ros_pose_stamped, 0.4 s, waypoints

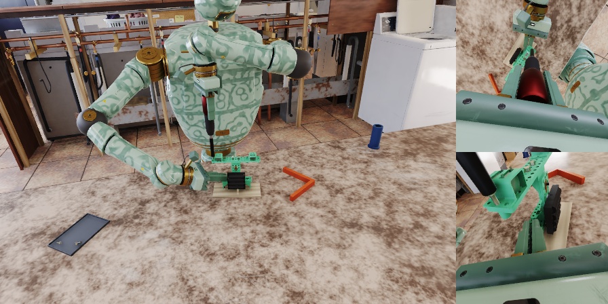R 401 -49 811, -17 93 -33, 98 18 0, 3. L 388 -77 1046, 1 0 -100, -98 -18 -1, 36. Base. Camera 1249 -181 1392, -86 16 -49, 21 98 -5
right_pose: {position: {x: 0.4009, y: -0.0492, z: 0.8105}, orientation: {x: -0.523, y: -0.626, z: -0.369, w: 0.445}}
right_gripper: {position: 0.0029}
left_pose: {position: {x: 0.3881, y: -0.0774, z: 1.0456}, orientation: {x: -0.768, y: 0.641, z: -0.003, w: 0.005}}
left_gripper: {position: 0.0358}
base: {forward: 0.0000, left: 0.0000, turn_left: 0.000}

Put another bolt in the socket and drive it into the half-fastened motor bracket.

right_pose: {position: {x: 0.4003, y: -0.0494, z: 0.8077}, orientation: {x: -0.525, y: -0.628, z: -0.367, w: 0.442}}
right_gripper: {position: 0.0065}
left_pose: {position: {x: 0.3899, y: -0.0769, z: 1.0460}, orientation: {x: -0.768, y: 0.641, z: -0.003, w: 0.005}}
left_gripper: {position: 0.0000}
base: {forward: 0.0002, left: 0.0000, turn_left: 0.000}
